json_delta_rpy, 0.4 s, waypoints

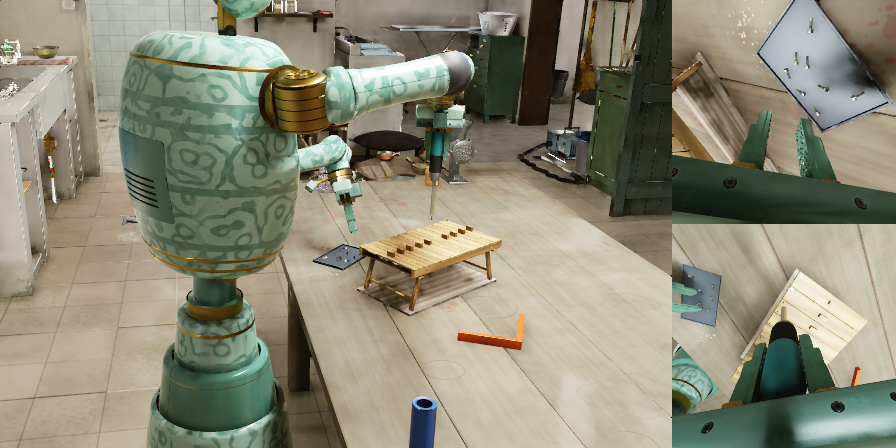R 562 -146 1063, 0 0 -100, 70 -71 0, 31. L 456 31 845, -10 -49 -86, 67 61 -43, 27. Base. Camera -815 -1275 1507, 64 69 -34, 74 -67 2

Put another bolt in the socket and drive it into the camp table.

{"right": {"position": {"x": 0.7, "y": 0.3, "z": 1.2}, "grip": 0.00}, "left": {"position": {"x": 1.1, "y": 14.6, "z": -5.9}, "rotation": {"roll": 17.2, "pitch": -12.6, "yaw": -39.2}, "grip": 0.29}}
